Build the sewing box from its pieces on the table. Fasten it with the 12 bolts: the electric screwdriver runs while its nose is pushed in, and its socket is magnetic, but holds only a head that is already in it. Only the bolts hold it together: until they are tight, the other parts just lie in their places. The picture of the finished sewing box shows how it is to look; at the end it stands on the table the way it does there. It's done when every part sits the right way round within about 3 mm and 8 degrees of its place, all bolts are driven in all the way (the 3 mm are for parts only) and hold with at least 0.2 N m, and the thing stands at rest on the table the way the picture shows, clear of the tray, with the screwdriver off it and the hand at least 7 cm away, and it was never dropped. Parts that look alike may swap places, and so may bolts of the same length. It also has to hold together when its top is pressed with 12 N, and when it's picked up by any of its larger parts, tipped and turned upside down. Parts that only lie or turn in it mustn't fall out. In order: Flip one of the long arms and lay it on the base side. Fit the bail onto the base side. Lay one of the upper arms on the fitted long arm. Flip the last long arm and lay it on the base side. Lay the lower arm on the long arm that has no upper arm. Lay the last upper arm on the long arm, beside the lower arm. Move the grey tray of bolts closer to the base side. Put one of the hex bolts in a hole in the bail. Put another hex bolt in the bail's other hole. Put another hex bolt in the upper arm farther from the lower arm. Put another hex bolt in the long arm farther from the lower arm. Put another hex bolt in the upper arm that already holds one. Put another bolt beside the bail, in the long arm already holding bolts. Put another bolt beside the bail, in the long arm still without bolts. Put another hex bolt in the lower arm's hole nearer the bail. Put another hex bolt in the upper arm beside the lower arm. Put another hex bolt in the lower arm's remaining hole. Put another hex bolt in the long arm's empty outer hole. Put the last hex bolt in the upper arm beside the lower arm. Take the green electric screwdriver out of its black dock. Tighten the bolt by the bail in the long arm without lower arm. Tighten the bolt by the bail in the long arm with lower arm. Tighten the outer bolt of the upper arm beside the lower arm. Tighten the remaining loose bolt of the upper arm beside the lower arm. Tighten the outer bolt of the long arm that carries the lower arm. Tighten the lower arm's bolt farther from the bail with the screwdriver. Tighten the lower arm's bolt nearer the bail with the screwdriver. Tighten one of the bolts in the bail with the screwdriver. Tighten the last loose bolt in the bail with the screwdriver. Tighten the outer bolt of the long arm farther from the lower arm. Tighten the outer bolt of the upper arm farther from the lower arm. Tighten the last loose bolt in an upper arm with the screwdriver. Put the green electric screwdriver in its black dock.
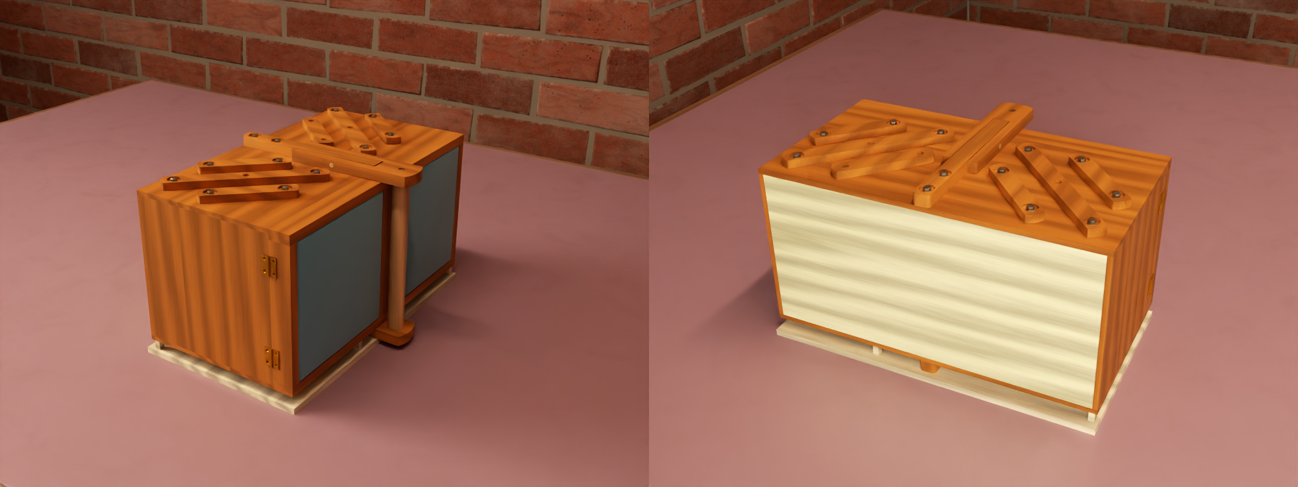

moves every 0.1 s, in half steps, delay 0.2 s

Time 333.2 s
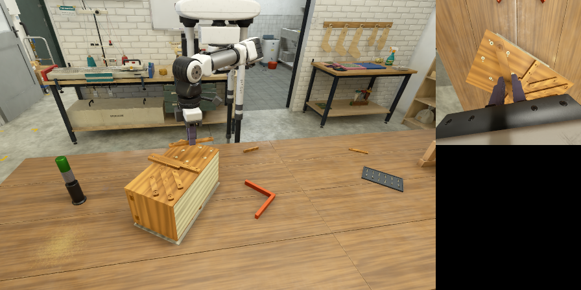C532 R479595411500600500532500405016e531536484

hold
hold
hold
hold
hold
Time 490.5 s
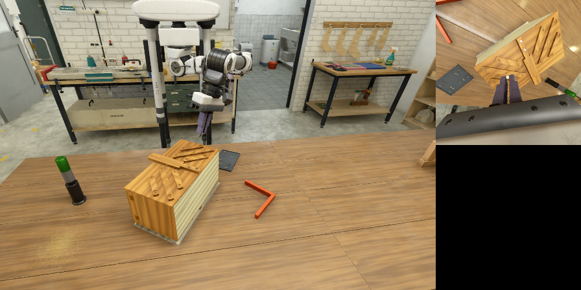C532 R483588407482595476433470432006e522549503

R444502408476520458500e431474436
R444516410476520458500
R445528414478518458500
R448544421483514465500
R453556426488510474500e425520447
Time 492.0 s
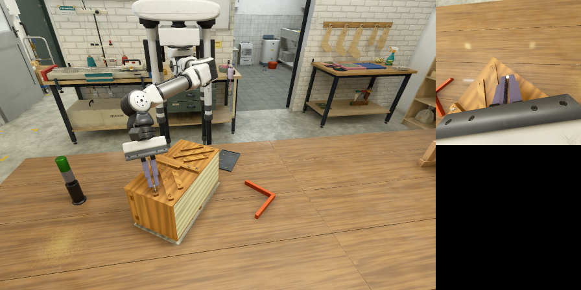C532 R457605365523582448409500459006e487553474

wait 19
R500502500
R500504500
R500506500
R500506498
R500506498
R500506500
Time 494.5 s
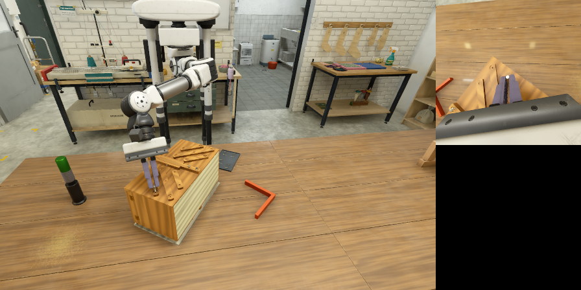C532 R457606364523582448409500459006e487554474

R500506500
R500506500
hold
hold
hold
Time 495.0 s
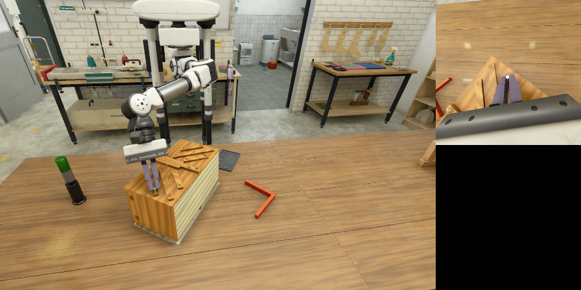C532 R457608364523582448409500459006e487554474

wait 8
R500500500500500500514
R500500500500500500506
hold
hold
hold
hold
R500498500
R500490498
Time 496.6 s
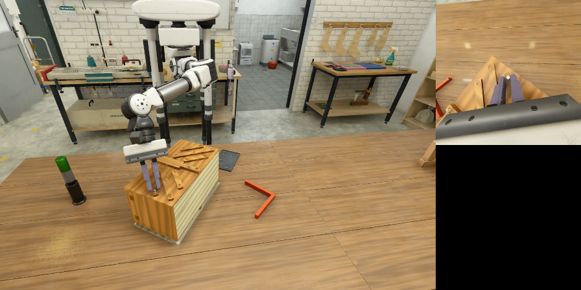C532 R457608364523582448409500459012e487554474

R502478502e502482502
R508462515
R516450529
R525442545
R533440558e554454543
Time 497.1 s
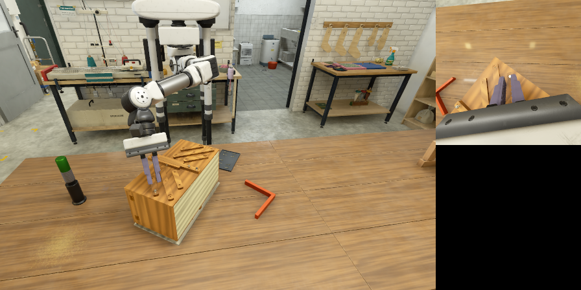C532 R458600367523582448409500459012e490549476

R537442569501498504500
R538452577505498509503
R541464586512496516500e567474560
R544478590517492523500
R546490593520488529500
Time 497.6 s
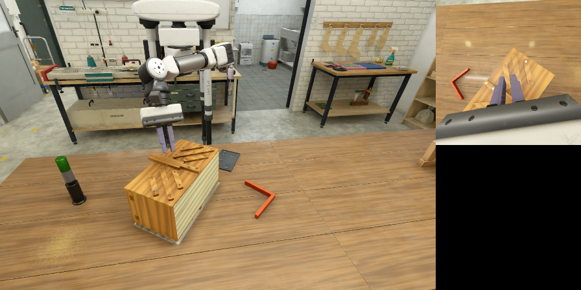C532 R468587386519585451409496458015e507540490

R545502594523486534500e565512563
R544508592527486535500
R544514590529486535500
R543524588529486535500e549536559
R543532586531484535500
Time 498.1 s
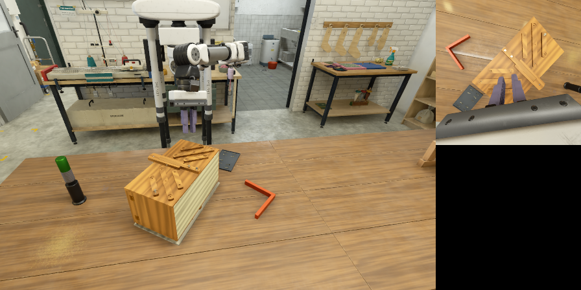C532 R480587411497596471419481445015e524543507

R541540584533484536500
R540546579533486534500e535548548
R538552577533486532500
R537554573534484530500
R536560569534484530500
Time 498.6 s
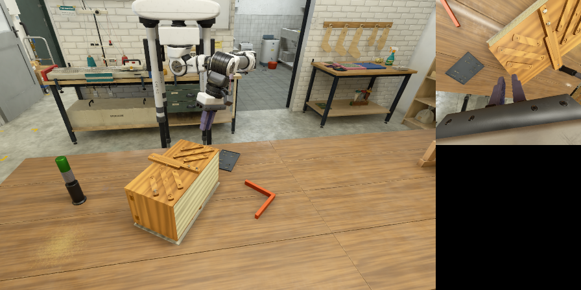C532 R490597433470595496435476428015e534555521

R534564564536486528500e513552531
R531570560536488526500
R528576555536488526500
R527584549537488524500e499558508
R524588542533490522500
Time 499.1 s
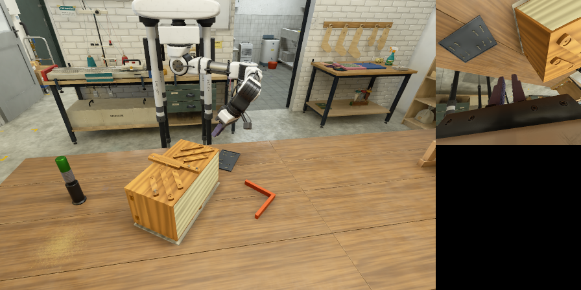C532 R499615450445582519450486414015e537571529

R521592534526494516500
R518594529520496511500e492550497
R515590523511498506500
R512576516504500501500
R506554511
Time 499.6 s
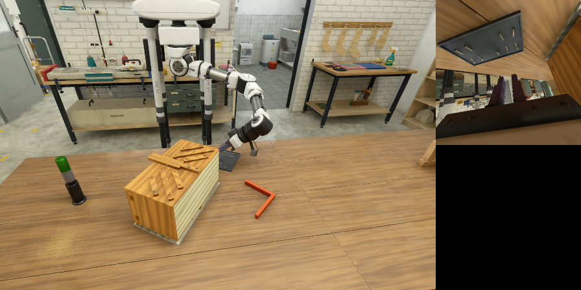C532 R504639459433567532457499410015e536585529

R503536507
R502518502500500500500
hold
hold
hold
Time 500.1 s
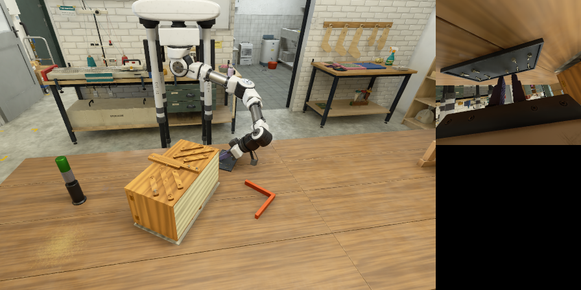C532 R505648460433567532456500410015e535590529

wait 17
R500500500500500500497
R500502500500502500507
R500506502500504500500
R500510502500506500500
R500512500
R500510500500502500500
R500508500500502500500
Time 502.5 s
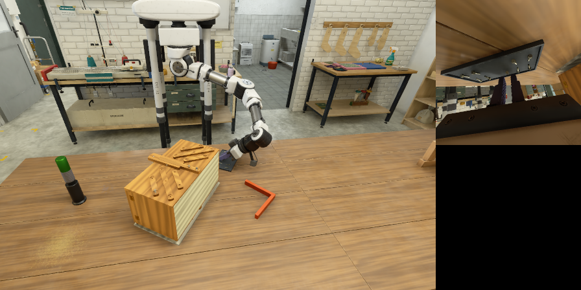C532 R505649461434567534454500411012e534590528

R500508500
hold
R500504500
R500502500500500500488
hold
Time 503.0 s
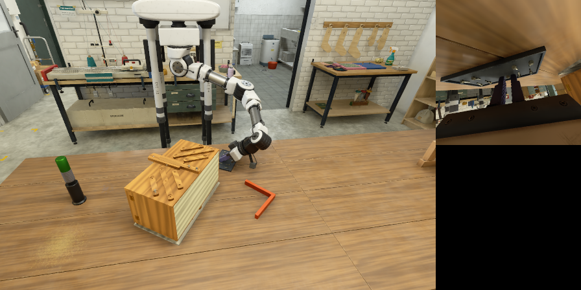C532 R505651461434567535453500412012e534591527

hold
hold
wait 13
R498498498
R500490500e504488501
R501472496
